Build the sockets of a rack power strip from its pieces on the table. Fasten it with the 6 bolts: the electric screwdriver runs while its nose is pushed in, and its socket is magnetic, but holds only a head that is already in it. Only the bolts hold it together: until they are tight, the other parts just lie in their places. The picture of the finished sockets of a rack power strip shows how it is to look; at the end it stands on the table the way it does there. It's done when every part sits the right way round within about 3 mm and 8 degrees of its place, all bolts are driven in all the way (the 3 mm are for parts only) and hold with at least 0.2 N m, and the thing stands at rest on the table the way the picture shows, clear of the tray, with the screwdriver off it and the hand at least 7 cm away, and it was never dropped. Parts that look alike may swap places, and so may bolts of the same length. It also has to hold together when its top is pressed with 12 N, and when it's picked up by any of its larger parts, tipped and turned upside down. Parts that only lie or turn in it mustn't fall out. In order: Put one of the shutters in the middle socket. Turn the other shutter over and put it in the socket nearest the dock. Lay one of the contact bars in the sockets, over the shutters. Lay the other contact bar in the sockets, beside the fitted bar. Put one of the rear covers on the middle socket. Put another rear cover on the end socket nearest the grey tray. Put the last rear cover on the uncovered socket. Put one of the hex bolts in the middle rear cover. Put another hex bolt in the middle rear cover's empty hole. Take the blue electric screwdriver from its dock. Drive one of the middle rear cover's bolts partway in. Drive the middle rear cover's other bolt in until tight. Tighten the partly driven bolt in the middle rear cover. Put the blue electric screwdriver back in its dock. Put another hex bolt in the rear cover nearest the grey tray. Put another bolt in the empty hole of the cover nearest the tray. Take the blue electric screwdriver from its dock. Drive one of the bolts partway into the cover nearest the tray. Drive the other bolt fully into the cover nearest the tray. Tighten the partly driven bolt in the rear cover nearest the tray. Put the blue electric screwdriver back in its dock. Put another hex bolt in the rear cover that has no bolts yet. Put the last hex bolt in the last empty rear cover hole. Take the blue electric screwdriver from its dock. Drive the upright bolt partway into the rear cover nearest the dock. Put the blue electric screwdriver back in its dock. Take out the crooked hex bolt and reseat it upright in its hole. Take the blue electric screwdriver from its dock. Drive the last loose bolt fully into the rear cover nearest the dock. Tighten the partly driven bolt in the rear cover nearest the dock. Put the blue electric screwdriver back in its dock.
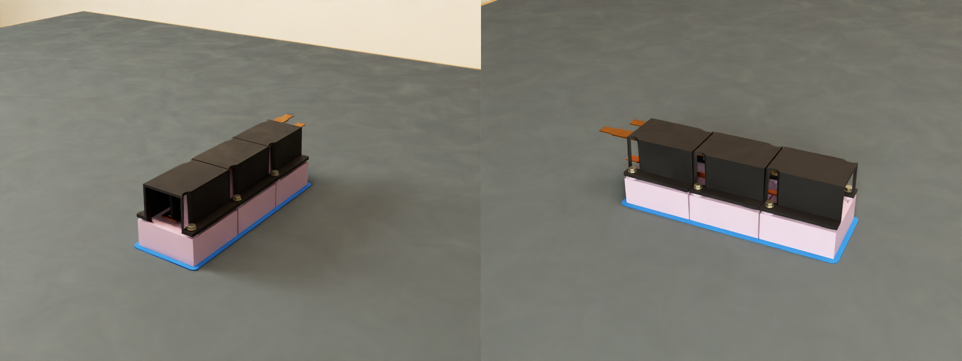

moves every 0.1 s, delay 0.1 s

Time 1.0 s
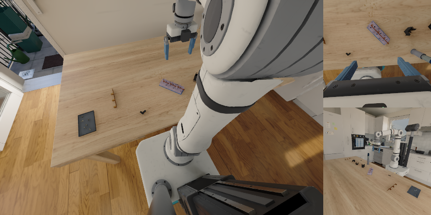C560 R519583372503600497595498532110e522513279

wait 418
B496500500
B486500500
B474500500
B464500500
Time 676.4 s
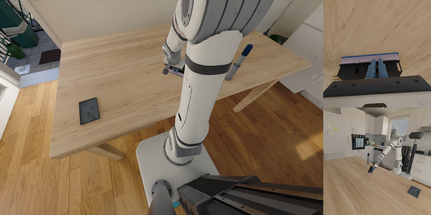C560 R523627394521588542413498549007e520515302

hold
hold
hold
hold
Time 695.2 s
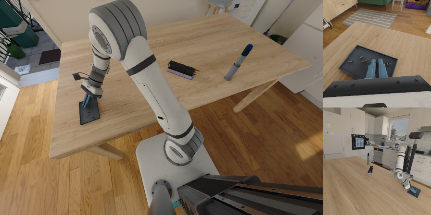C560 R395630329452565441423501564006e476534319

hold
R500501500500500500500
hold
hold
hold
R500501500500500500508
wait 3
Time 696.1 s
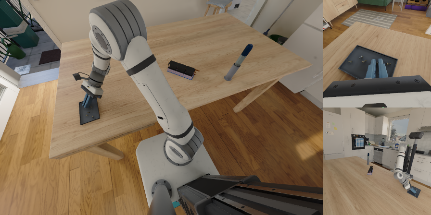C560 R395630329451564441423501564012e476534319

hold
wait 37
R500499500
R500496499
R500492499
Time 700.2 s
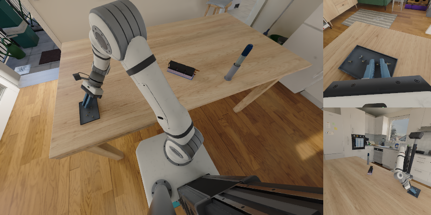C560 R395630329451564441423501564014e476534319

R499487499
R497483497
R495481493
R492480489501500499500
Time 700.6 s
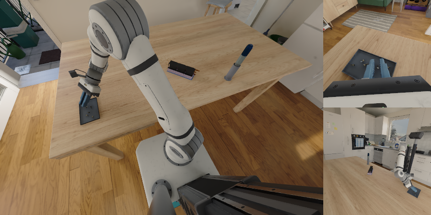C560 R394624328451564441423501564014e478532317

R488480487
R488483488
R492489491
R496494495
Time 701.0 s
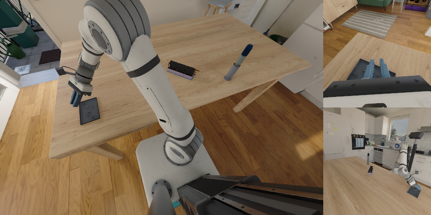C560 R390617323452566442423501564014e479529312

hold
hold
hold
hold
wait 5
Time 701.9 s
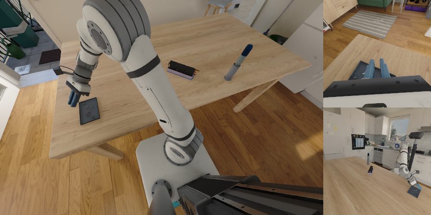C560 R389616322452565442424501564014e479529312

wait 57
R501500500
R501501500
R502504502500501500500
R503507504
R504509505499501501500
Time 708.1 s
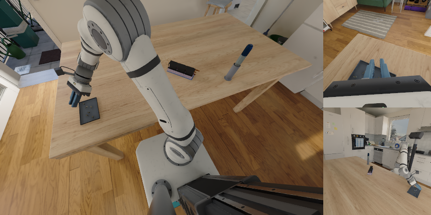C560 R390617323451565442424501565014e479529312

R505511506498501502500
R506512506498502502500
R506511506499502502500
R505511505499501502500
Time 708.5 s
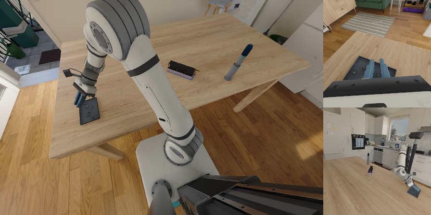C560 R392622325449563442425501567014e478530314

R505512506499501502500
R505512506499501501500
R504511505499501501500
R502509503499501501500
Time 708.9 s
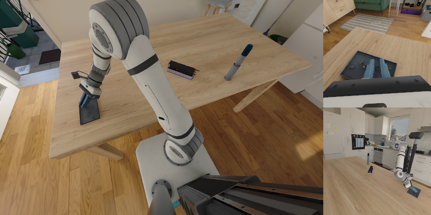C560 R394627328446561441426500568014e478532318

R502507502499501501500
R502503501
R501501501
hold
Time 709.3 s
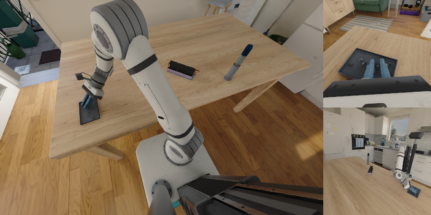C560 R395629329445559441427500568014e477533319

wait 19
R501502501
R502503502500499501500
hold
hold
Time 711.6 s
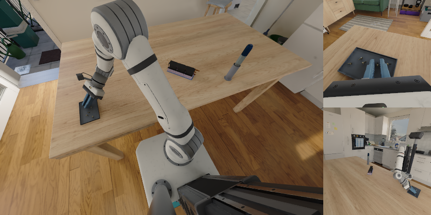C560 R395630329445559441427500568014e477534320

R500500500
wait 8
R500500500500500500495
hold
R500500500500500500495
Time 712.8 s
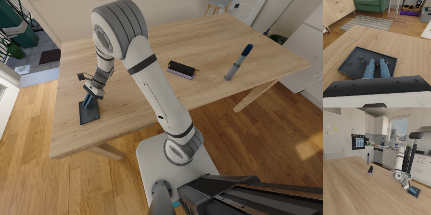C560 R395630329445559441426500568014e477534320

R500500500500500500496
R500500500500500500497
hold
hold
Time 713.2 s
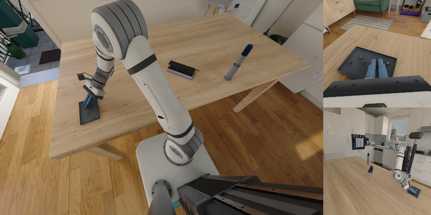C560 R395630329445559441426500568006e477534320

hold
R500499500500500500497
hold
R500500500500500500504
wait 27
R500499499
R500497500
R500495500
R502492502501500500500
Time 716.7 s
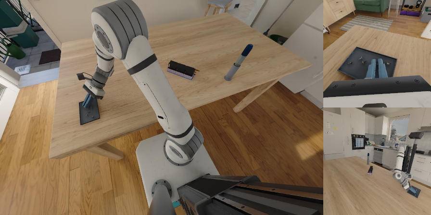C560 R395630329445559441426500568006e477534320

R506488503502500499500
R517488508504499497500
R528492513506499495500
R538496519509498493500
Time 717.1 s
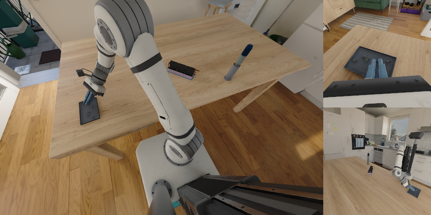C560 R400625332447563443426499567006e480531318

R544499522511498492500
R547500523513498491500
R548500523513498491500
R548499522513498490500
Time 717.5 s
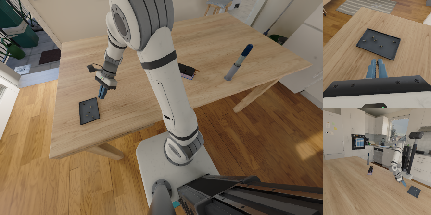C560 R418625340456577453424496565006e490525315

R549499522513497490500
R550498523513497490500
R551498524513498491500
R550497525513498491500
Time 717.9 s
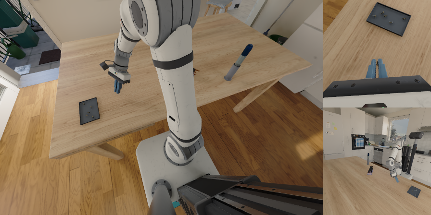C560 R439624350468589468422495562006e500520310

R550496525513498490500
R550496525513498490500
R549496524513498490500
R550496525513498490500
